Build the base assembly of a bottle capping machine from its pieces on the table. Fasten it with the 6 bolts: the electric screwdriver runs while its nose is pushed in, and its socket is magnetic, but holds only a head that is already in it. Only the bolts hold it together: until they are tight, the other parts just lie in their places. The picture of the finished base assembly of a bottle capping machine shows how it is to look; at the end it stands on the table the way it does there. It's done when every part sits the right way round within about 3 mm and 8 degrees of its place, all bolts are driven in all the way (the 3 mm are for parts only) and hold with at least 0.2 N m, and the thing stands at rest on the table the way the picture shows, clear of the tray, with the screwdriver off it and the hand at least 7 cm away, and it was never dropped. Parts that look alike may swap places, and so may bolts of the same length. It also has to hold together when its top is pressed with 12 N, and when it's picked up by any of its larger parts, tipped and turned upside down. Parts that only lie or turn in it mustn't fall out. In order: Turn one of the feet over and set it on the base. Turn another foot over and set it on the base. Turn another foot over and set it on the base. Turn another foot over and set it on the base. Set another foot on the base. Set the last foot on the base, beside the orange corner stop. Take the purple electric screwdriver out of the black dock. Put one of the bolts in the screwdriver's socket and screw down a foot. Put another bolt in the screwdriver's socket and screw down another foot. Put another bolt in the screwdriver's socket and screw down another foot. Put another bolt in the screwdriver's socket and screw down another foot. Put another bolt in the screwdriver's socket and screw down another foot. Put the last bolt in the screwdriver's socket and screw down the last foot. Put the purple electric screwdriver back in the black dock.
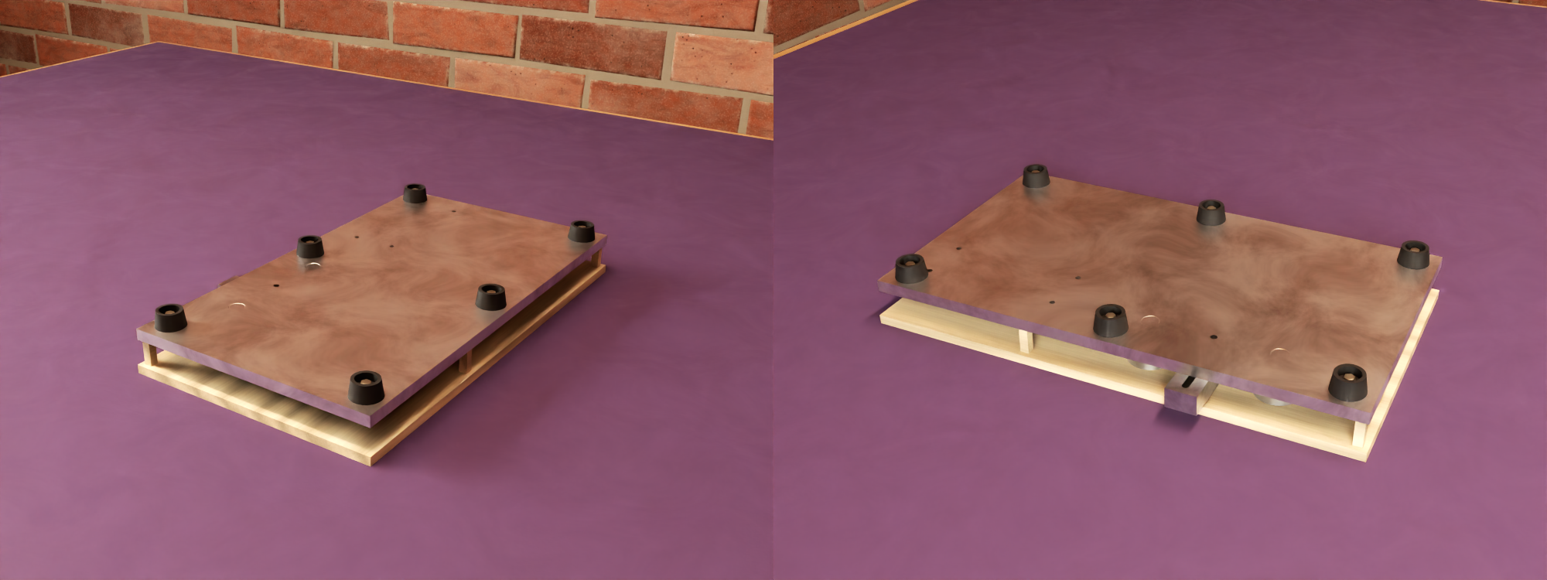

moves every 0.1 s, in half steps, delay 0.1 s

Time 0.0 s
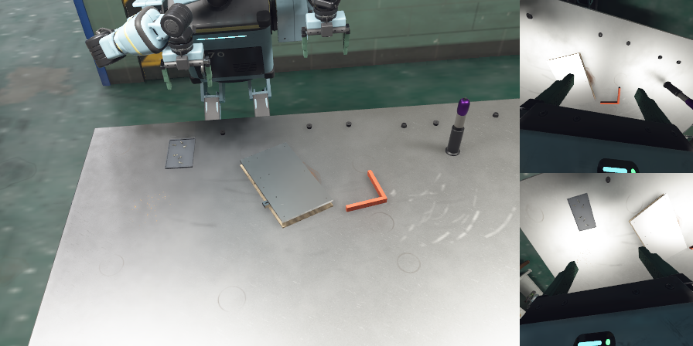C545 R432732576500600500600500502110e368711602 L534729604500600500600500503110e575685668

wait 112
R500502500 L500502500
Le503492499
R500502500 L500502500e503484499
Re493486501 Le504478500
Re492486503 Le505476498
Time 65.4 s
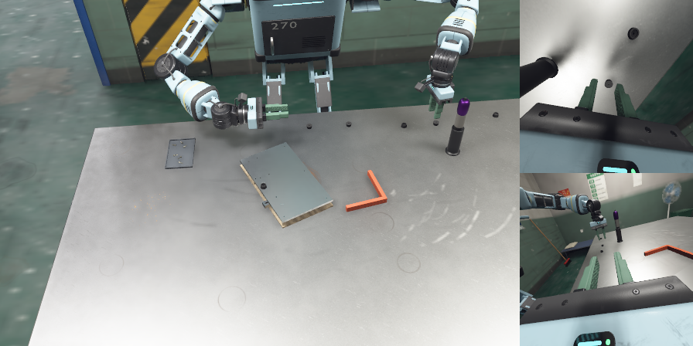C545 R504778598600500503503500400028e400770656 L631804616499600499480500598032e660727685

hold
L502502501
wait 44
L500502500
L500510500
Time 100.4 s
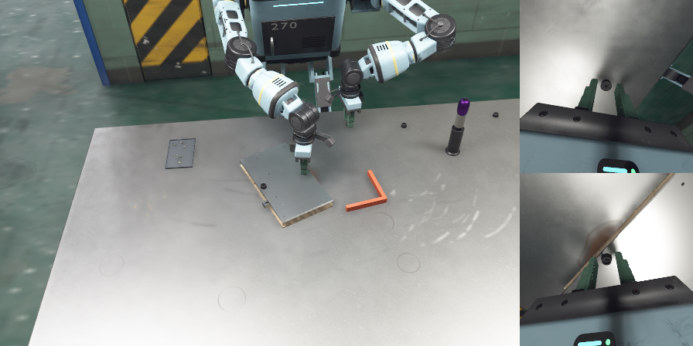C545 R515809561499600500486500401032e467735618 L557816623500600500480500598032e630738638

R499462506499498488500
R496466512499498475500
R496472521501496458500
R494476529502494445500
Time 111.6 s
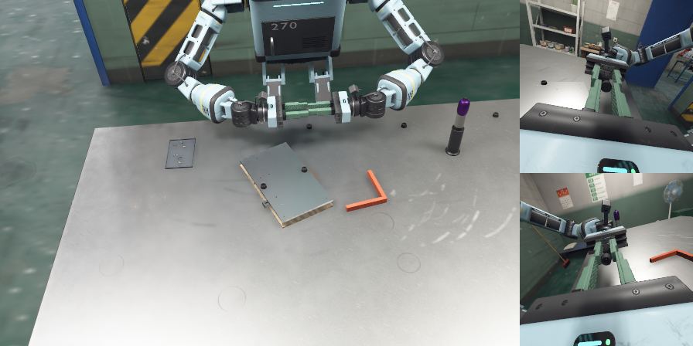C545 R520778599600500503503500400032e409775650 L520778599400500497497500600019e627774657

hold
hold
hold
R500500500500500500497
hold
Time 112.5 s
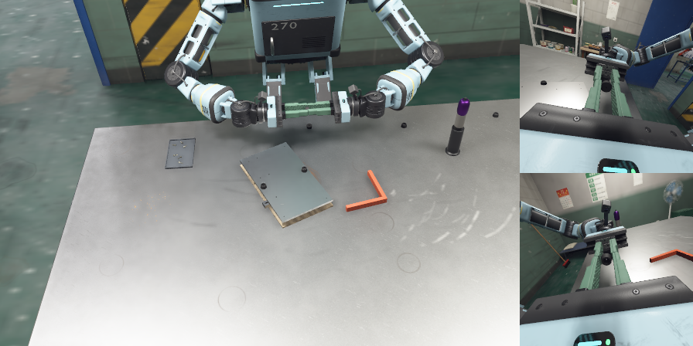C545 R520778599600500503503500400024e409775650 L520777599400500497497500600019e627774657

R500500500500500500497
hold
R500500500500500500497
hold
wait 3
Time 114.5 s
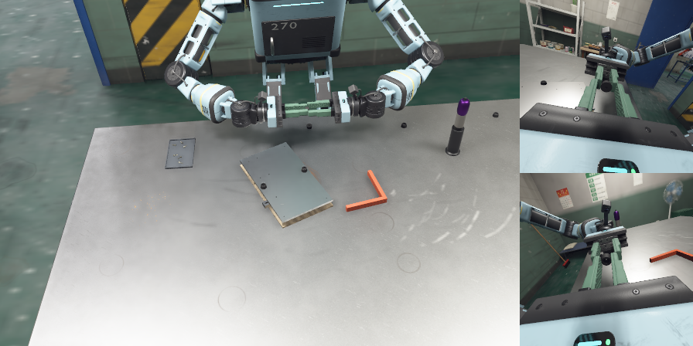C545 R520778599600500503503500400018e409775650 L520778599400500497497500600032e627774657

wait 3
L503500499
L509500500
R497502501 L522500500
R491504500 L540500501501500498500
R481508497499500502500 L555502499502500492500
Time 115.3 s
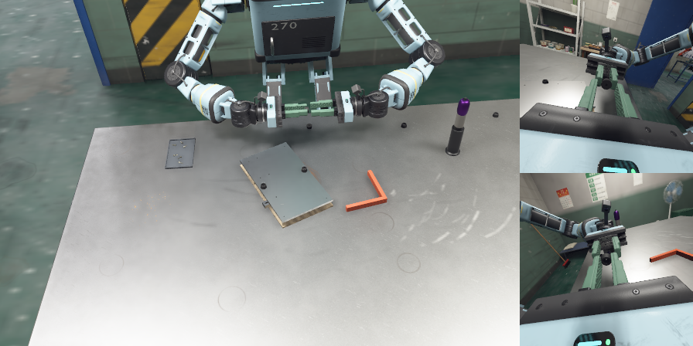C545 R519778599600500503503500400018e409775651 L523778599400501497497500600032e628774658

R471520492499500506500 L564506497502500479500
R468530488502500514500 L572514496504500462500
R472536488504500531500 L578522497507500447500
R478538491504500549500 L583528500508498437500
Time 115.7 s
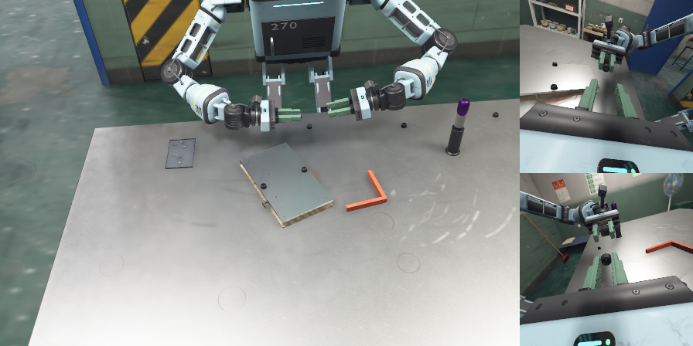C545 R513783597600509503503501400018e406773652 L538780598403522497497498600032e638764660

R480534492505502561500 L588528500509496430500
R481530493505504568500 L590526499509496430500
R480528494504504570500 L592524500509496430500
R479528493504504570500 L595522499507494429500
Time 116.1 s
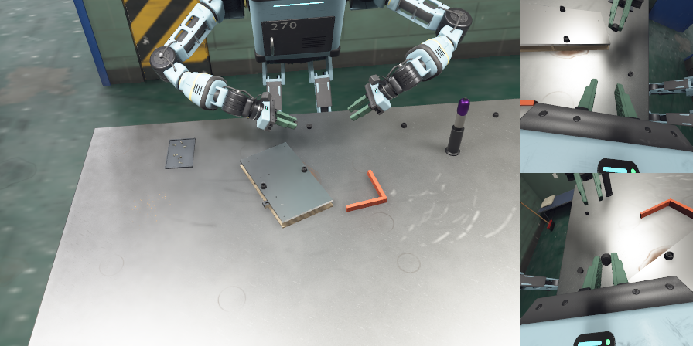C545 R509790595585553502499505400018e401754642 L558786598426568498492494599032e647745659

R476526494504506572500 L597518500505494429500e501448485
R472524492503506573500 L597516500505494429500
R472522492504508572500 L594512501505494433500
R474522493503508569500e578446450 L582510502505494442500
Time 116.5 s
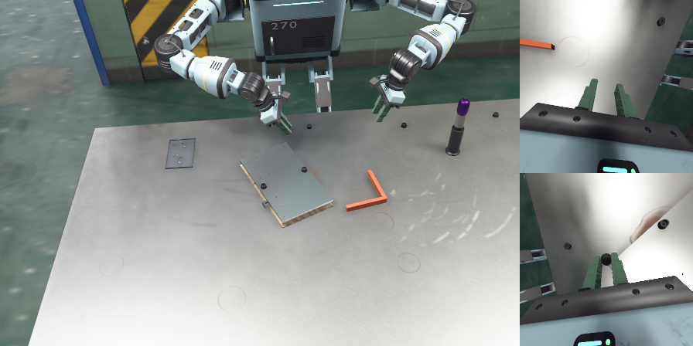C545 R503796594545589501492505400018e409736629 L579790598471596498484497599032e648734657

R476520494499506563500 L559506499502496456500
R479524496498504551500 L534504500501498471500
R486530497501504532500 L513502500
R490530497501502516500 L502500501502500496500
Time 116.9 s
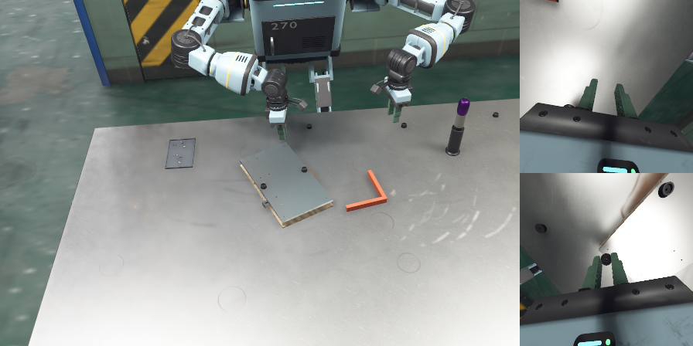C545 R498801592505600499486500401018e425727621 L591791598499600499480501598032e646731653

R494526499501500507500
R497518501
L500500500
hold
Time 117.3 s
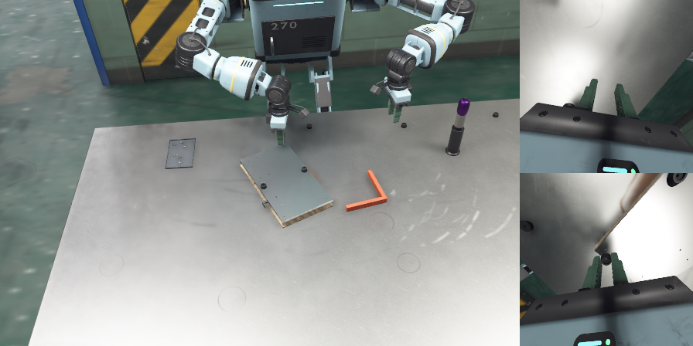C545 R497806592499600500486500401018e428729619 L591791598500600500480500598032e646731653

hold
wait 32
R503502499
R505506498
R507508499
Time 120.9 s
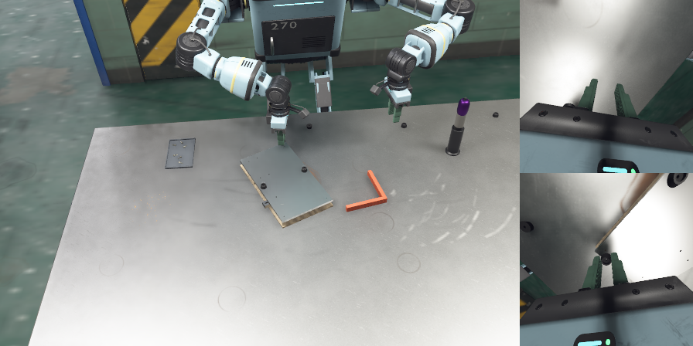C545 R497806592500600500486500401018e428729619 L591791598500600500480500598032e646731653

R509508500
R509508500
R507508499
R504508500
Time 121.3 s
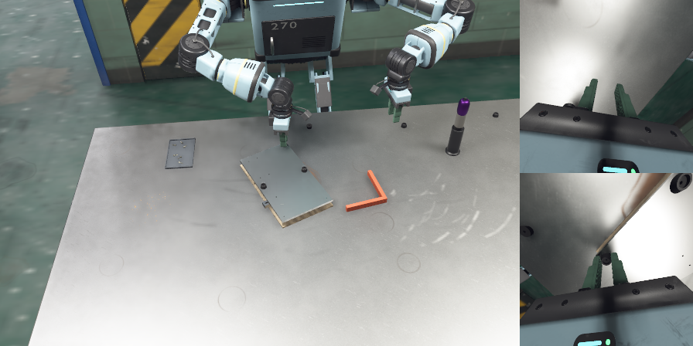C545 R499808592500600500486500401018e430730619 L591791598500600500480500598032e646731653

R502506501
R500506500
R500508500
R500508500
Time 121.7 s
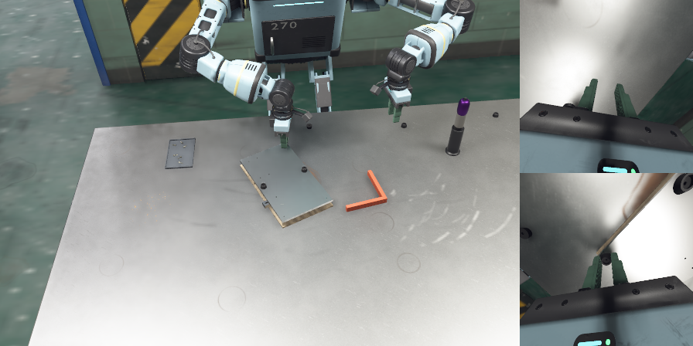C545 R499810592500600500486500401018e431731619 L591791598500600500480500598032e646731653

R500508500
R500500500
hold
hold
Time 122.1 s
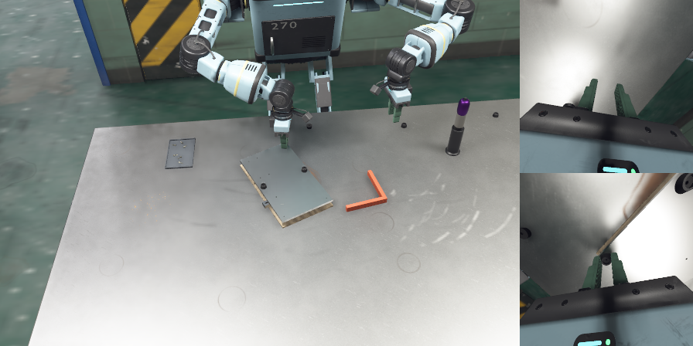C545 R499810592499600500486500401018e431732619 L591791598500600500480500598032e646731653

hold
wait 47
R500500500500500500514
L491500504
L478502509
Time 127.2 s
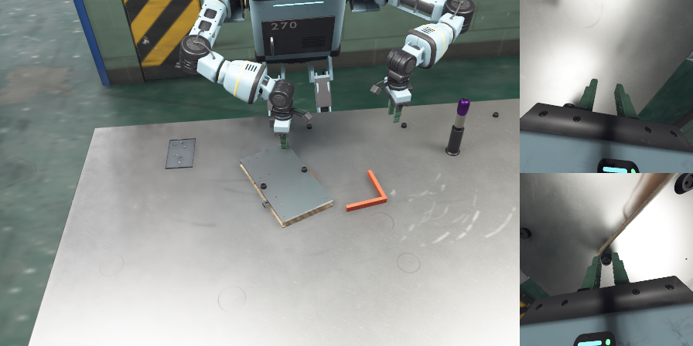C545 R499810592500600500486500401028e431732619 L591791598500600500480500598032e646731653

L456506516
L433510524
L422510529
L416508531
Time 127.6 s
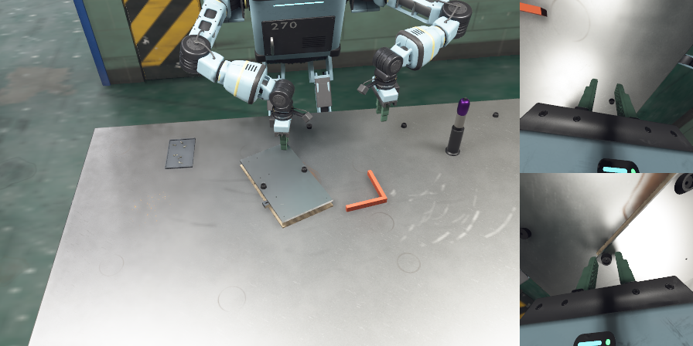C545 R499810592500600500486500401032e431732619 L579792603500600500480500598032e642733649

R500492500 L414510532
R500482500 L414512532e452510457
R494472499 L412510531
R486462502 L412510531
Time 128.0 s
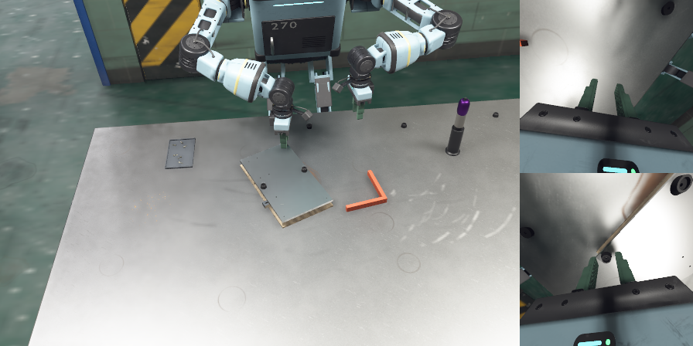C545 R499807592500600500486500401032e431731619 L560794610500600500480500598032e633736641

R467462503 L413512534
R445466503 L415510530
R426474504 L415514530
R412480504 L417520529
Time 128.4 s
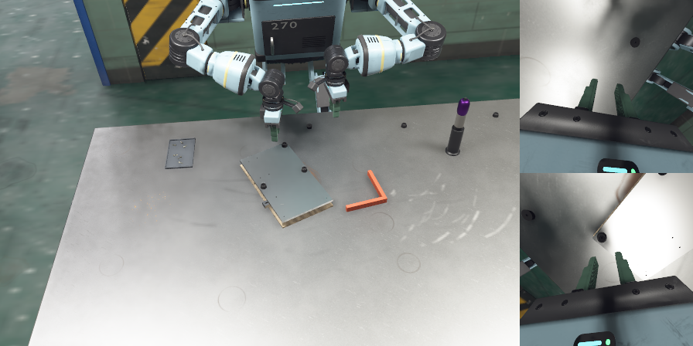C545 R492800592500600500485500401032e423726621 L543797616500600500480500598032e619740631

R406484503 L425530527
R409484502 L435540525
R409484502e434484545 L451538520
R410484505 L469526513
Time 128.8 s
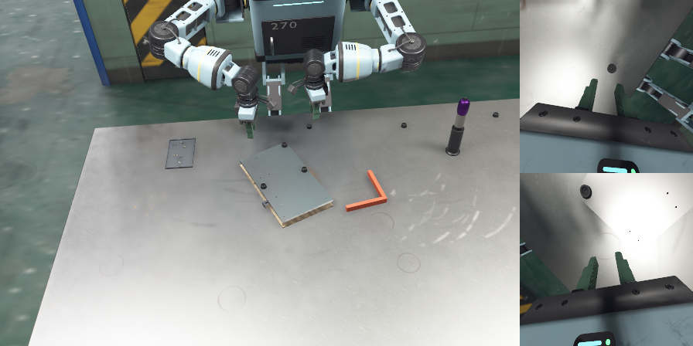C545 R470795593500600500486500401032e406724630 L525804623500600501480499598032e604746626

R412484504 L483514507
R417484504
R433486504
R453490503 L500500500
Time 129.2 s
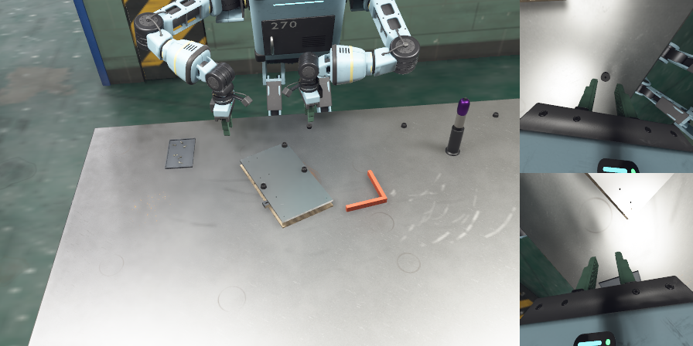C545 R451792594500600500485500401032e393721641 L522807624500600500480500598032e599748626

R474496502
hold
hold
hold
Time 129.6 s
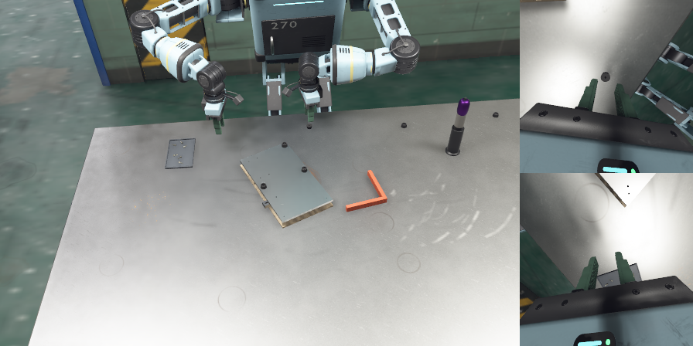C545 R446791594500600500486500401032e389721645 L522807624500600500480500598032e599748626

R500500500
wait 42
L500504500
L498510499
L498518499
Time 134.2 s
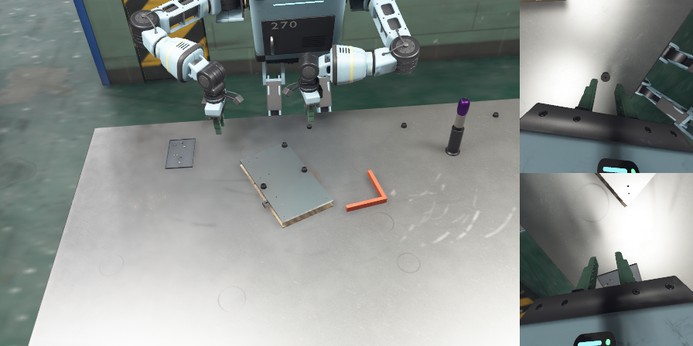C545 R446791594500600500486500401032e389721645 L522807624500600500480500598032e599748626

L497528496
L497534496
L498530499
L500524500
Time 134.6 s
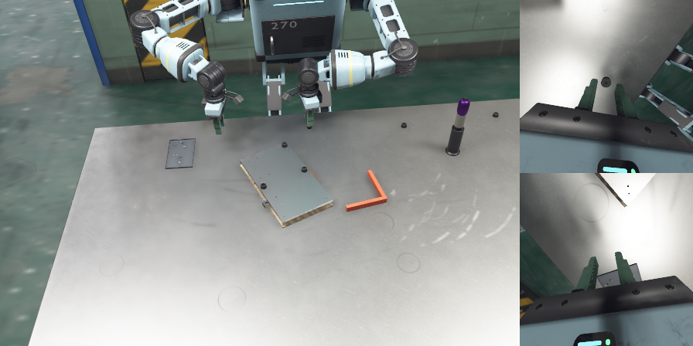C545 R446791594500600500486500401032e389721645 L522813623500600500480500598032e599751627

L501516498
L503510499
hold
L500500500
